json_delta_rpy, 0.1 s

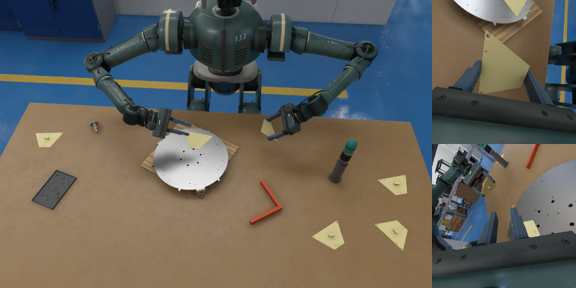R 392 -119 152, 1 95 -31, 76 -20 -62, 24. L 331 196 110, 0 -74 -68, -98 -12 13, 75. Base. Camera 1229 51 1173, -60 -4 -80, -7 100 0

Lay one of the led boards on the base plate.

{"right": {"position": {"x": -2.9, "y": 11.4, "z": 3.7}, "rotation": {"roll": 4.4, "pitch": -3.1, "yaw": 0.3}}, "left": {"position": {"x": 5.0, "y": -21.5, "z": 7.0}, "rotation": {"roll": -5.0, "pitch": 0.3, "yaw": 0.1}, "grip": 0.61}}
